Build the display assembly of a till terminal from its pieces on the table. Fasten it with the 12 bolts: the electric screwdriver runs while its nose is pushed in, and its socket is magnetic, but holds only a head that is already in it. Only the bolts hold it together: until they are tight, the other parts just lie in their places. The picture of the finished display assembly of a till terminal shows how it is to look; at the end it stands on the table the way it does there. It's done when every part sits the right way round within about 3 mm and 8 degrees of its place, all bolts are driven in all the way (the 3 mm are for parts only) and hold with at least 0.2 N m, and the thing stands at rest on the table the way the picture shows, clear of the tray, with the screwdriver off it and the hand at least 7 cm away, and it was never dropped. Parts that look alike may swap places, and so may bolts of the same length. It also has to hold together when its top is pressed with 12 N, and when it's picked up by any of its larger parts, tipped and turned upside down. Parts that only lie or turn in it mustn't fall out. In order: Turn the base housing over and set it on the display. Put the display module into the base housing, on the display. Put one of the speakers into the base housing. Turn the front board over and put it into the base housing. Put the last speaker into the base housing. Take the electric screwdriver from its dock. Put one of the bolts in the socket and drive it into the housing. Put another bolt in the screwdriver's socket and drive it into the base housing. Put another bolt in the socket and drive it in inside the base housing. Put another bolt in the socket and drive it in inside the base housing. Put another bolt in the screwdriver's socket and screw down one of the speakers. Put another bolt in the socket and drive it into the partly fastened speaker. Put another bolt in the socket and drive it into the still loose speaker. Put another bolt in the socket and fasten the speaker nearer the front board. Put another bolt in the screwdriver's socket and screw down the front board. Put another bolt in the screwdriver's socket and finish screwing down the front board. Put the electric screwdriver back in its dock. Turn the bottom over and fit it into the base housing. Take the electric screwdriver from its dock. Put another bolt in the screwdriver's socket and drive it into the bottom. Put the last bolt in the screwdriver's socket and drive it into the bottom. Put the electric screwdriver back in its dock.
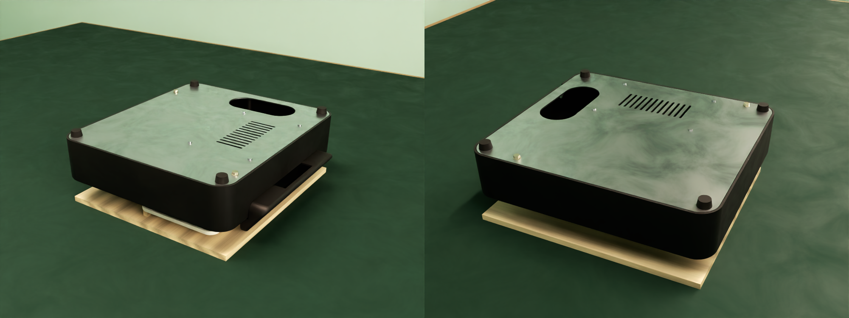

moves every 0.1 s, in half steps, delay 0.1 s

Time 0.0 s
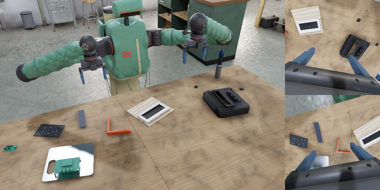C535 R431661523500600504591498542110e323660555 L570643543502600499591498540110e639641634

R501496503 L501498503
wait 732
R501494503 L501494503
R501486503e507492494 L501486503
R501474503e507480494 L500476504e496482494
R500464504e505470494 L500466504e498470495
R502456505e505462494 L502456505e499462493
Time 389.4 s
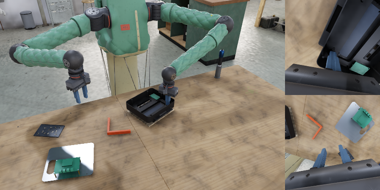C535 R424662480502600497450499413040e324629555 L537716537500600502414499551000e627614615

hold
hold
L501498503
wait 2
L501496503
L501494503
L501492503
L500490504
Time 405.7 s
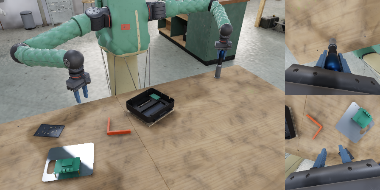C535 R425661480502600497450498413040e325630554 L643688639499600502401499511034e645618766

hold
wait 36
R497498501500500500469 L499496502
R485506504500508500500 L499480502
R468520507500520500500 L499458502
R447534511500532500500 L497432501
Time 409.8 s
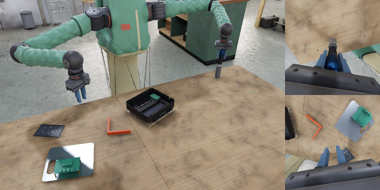C535 R422664481501600497444498417008e322630557 L644684639499600502401499511034e645618767

R430546514500542500500 L496416500
R419554513500548500500 L494408499
R419556513500548500500 L493410497e508500482
R419556513500550500500 L481416484499498502500
R422554512498550499500 L463424470501494503500
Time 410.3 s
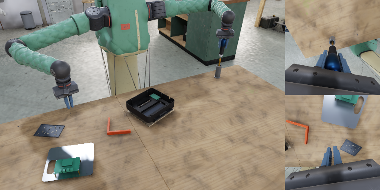C535 R404677484500600497417498444008e312628567 L642664639499600501401499511034e645618767

R421556514500550500500 L443450456505490504500
R421554514500550500500 L428474445504490506500
R419556513500550500500 L419486441504490506500
R421556514500550500500 L419488441504488506500
R421554514498550499500 L422488440504488506500
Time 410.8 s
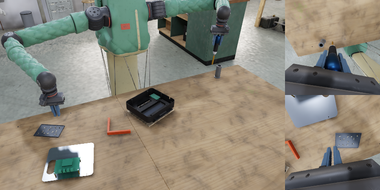C535 R382693487498600497401498489008e301623581 L625655625494600504400494502034e652611750

R420554516497550501500 L420490439503490508500
R426556517500546500500 L420490439501490507500
R432562515500542500500 L423490438502488505500
R445564510500534500500 L423488438504488506500e514466390
R466562506500522500500 L422488440506488507500
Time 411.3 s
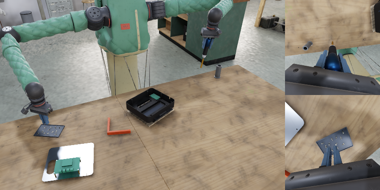C535 R361712490497600498406498535008e295617591 L601653606487599507401488489034e659601718

R482554505499512502500 L420488439504488506500e503466389
R494540504 L421490442504490506500
R498520504 L423488442504490506500
R501508503498500499500 L424488441504488506500e488472387
R501502503 L426490441504488506500
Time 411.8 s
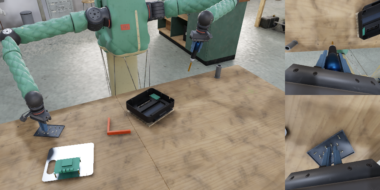C535 R358722490497600498409498541008e295620590 L581651590481598510403484479034e659595695

R501498503 L424488441504488506500
L422490440506490507500e473480391
L424490441506490507500
L424490441505488504500
L423488442505488504500e462486396
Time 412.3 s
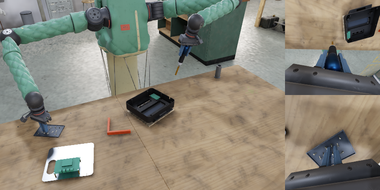C535 R358723490497600498409498541008e295620590 L559649573475596513407480468034e653589667

L423490442504490506500
L424488441506490507500
L424490441506488505500e450492402
L423490442506488505500
L423488442505490504500
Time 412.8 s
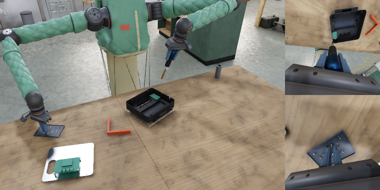C535 R358723490497600498409498540008e295620591 L537648556469594516412478457034e642585641

L424486441504490506500e442498411
L425486439506490507500
L428490442506488505500
L426492441506488505500
L422488440506490505500
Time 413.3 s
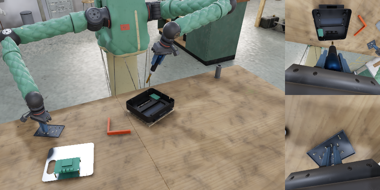C535 R358723490497600498409498541008e295620591 L516646539463591518418477447034e627584619

L423488438506490505500e424504421
L425488439506490505500
L426488441506490505500
L423488442506488505500
L426488441507490503500
